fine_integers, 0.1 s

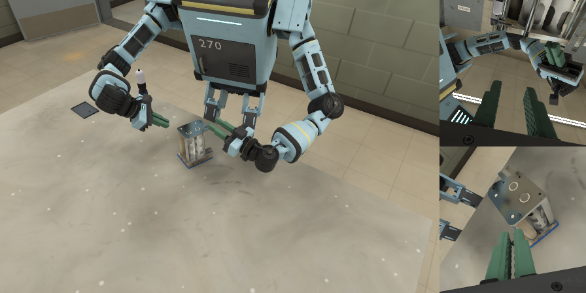R 465 -84 180, -50 55 -67, 85 47 -25, 6. L 433 94 199, -26 -94 22, 96 -27 -4, 30. Base. Camera 1203 392 853, -69 -25 -67, -35 94 0
46548,-8351,18046,-12821,-19286,-2492,596,43331,9376,19917,12041,9523,-15502,2979,0,0,0

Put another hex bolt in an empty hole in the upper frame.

47313,-5066,18237,-11149,-19837,-3428,1,43303,9379,19929,12041,9520,-15499,2979,-11,-11,0
